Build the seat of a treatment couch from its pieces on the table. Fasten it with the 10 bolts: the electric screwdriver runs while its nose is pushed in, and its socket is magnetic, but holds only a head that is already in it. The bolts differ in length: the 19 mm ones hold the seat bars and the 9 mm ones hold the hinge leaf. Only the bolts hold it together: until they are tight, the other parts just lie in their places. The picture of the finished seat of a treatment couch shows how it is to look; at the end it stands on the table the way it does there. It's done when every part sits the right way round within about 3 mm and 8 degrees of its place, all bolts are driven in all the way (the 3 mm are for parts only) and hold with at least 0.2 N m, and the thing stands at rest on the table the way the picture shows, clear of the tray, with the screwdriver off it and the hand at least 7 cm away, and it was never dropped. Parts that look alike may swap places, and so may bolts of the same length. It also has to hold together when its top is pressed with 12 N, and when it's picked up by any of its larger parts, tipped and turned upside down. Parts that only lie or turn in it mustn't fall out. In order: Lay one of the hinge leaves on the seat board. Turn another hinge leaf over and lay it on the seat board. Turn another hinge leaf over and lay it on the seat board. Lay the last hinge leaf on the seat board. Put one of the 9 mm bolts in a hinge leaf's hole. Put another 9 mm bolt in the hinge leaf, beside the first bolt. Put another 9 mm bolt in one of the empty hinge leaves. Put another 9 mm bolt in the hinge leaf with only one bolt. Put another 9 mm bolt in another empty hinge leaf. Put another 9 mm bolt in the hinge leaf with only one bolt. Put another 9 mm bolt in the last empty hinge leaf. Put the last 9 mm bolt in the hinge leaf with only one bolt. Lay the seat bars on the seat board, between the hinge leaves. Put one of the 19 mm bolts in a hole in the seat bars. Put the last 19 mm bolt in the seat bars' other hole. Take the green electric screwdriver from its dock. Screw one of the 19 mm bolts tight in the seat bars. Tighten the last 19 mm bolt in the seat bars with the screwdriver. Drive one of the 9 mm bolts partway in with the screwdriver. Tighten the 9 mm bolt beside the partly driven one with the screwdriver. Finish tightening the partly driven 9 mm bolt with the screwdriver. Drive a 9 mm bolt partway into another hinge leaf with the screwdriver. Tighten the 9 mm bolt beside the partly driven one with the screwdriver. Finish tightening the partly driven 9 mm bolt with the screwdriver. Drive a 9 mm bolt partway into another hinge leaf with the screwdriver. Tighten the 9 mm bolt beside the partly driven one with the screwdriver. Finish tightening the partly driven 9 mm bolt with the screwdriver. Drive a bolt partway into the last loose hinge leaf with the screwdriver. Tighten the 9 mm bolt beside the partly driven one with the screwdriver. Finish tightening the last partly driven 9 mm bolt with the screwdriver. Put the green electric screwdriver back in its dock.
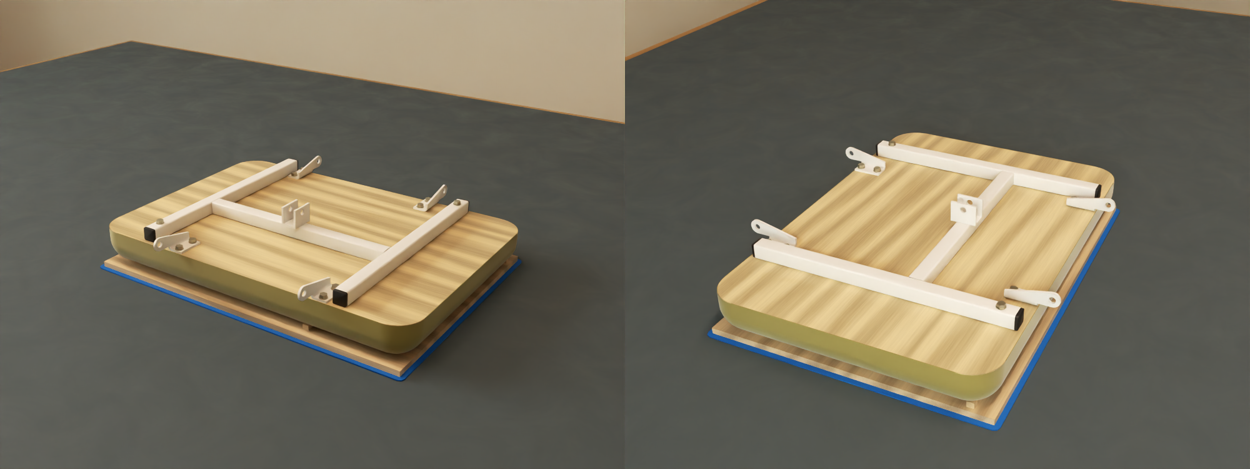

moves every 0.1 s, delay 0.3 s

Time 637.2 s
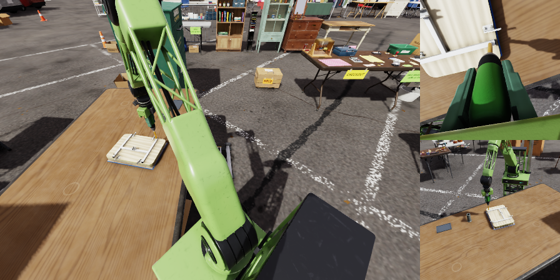C545 R411657441499600499521501598033e452504380

R500503500
hold
hold
R500503500
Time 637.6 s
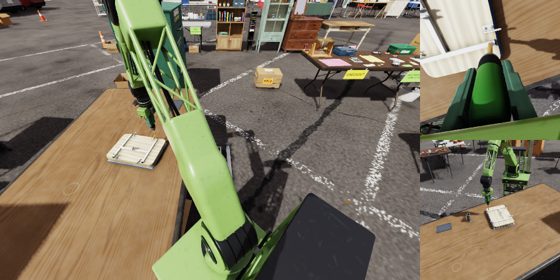C545 R411657441499600499521501598033e452505380

hold
hold
hold
hold
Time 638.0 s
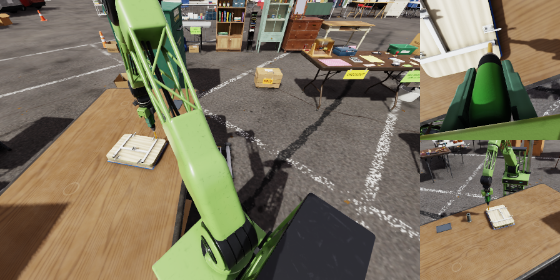C545 R411657441499600499521501598033e452505380

hold
hold
hold
hold
